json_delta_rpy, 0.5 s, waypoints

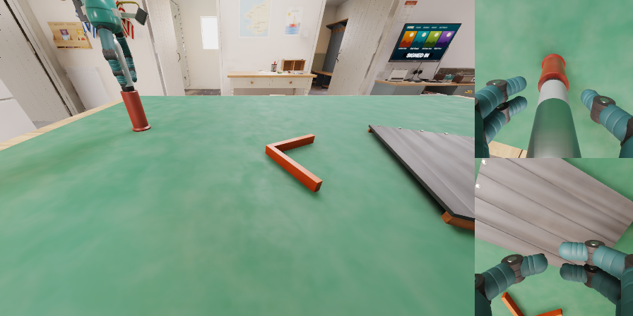R 403 -405 162, 0 0 -100, -99 -11 0, 10, tips 0 -14 130, 12 13 131, -12 13 131. L 622 270 134, 0 0 -100, -94 -34 0, 56, tips 0 37 146, 12 -36 147, -12 -36 147. Base. Camera 186 -1 177, 84 -1 -54, -1 -100 0

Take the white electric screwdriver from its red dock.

{"right": {"position": {"x": -0.1, "y": -0.1, "z": 0.0}, "rotation": {"roll": 0.0, "pitch": 0.1, "yaw": 0.0}, "thumb": {"thumb_x": 0.0, "thumb_y": -0.7, "thumb_z": -0.2}, "index": {"index_x": 0.0, "index_y": -0.6, "index_z": 0.3}, "middle": {"middle_x": 0.0, "middle_y": 0.3, "middle_z": 0.1}}, "left": {"position": {"x": -0.9, "y": 0.3, "z": -8.6}, "rotation": {"roll": 0.0, "pitch": -0.1, "yaw": 0.0}, "thumb": {"thumb_x": 0.0, "thumb_y": 0.7, "thumb_z": -0.5}, "index": {"index_x": 0.0, "index_y": 0.3, "index_z": -0.5}, "middle": {"middle_x": 0.0, "middle_y": 0.3, "middle_z": -0.4}}, "base": {"forward": 0.0, "left": 0.3, "turn_left": 0.0}}
